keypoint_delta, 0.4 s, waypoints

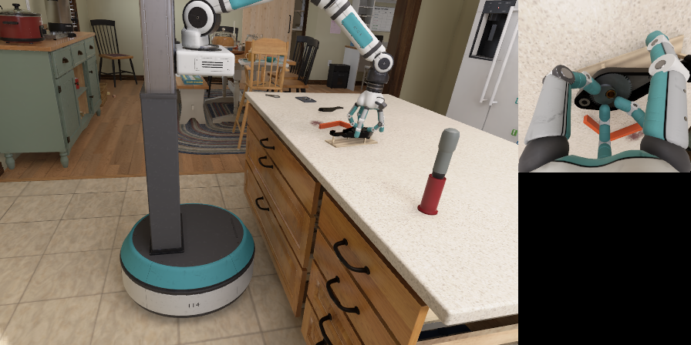R 427 376 1280, -7 100 0, -67 -5 74, 31, tips 0 -23 132, 89 -29 145, 14 19 133, -14 19 133, -89 -29 145. Base. Camera 1184, 3 41 91, 100 -6 0

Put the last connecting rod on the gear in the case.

R500498501505501495495500506t500496500i516495491m502503499r498503500l484495491 B500500500
